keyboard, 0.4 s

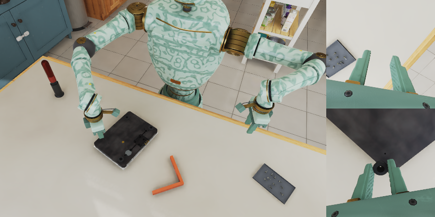R -237 833 528, 0 100 1, 38 1 -93, 24. L 377 729 509, -1 100 0, 7 0 100, 34. Base. Camera 1671, 3 78 63, 100 -4 0

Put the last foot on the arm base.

R> d4 f6 s9 x3 L> d2 r1 s1
